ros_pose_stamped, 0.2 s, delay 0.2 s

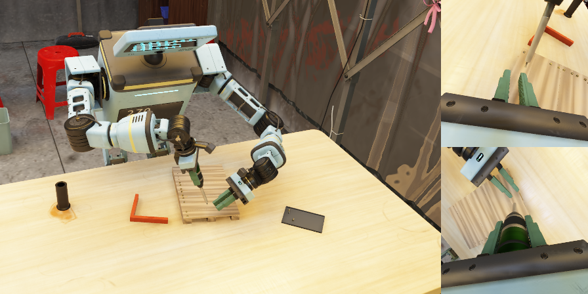R 556 13 197, 0 35 -94, 88 -45 -16, 38. L 573 94 68, 0 -84 -54, -100 -2 2, 16. Base. Camera 1734 -542 1150, -74 40 -54, 42 90 9
right_pose: {position: {x: 0.5561, y: 0.0130, z: 0.1966}, orientation: {x: -0.846, y: -0.503, z: -0.093, w: 0.153}}
right_gripper: {position: 0.0376}
left_pose: {position: {x: 0.5731, y: 0.0942, z: 0.0678}, orientation: {x: 0.630, y: -0.611, z: 0.335, w: 0.343}}
left_gripper: {position: 0.0163}
base: {forward: 0.0000, left: 0.0000, turn_left: 0.000}

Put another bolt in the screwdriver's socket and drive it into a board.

right_pose: {position: {x: 0.4736, y: 0.0230, z: 0.1971}, orientation: {x: -0.942, y: -0.317, z: -0.037, w: 0.102}}
right_gripper: {position: 0.0003}
left_pose: {position: {x: 0.6004, y: 0.1749, z: 0.0648}, orientation: {x: 0.736, y: -0.580, z: 0.219, w: 0.273}}
base: {forward: 0.0001, left: 0.0000, turn_left: 0.000}
